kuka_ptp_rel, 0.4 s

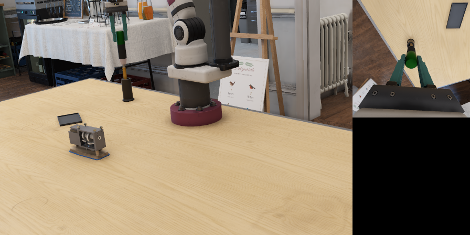R joints 92 20 91 -23 82 4, -13 -401 246, 0 0 -100, 87 -50 0, 31. Camera 1064 1154 505, -62 -73 -30, -74 66 -9

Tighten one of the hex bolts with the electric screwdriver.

PTP_REL {A1 -9.28, A2 -7.68, A3 6.69, A4 -1.31, A5 2.22, A6 10.12}
GRIP(0.0)
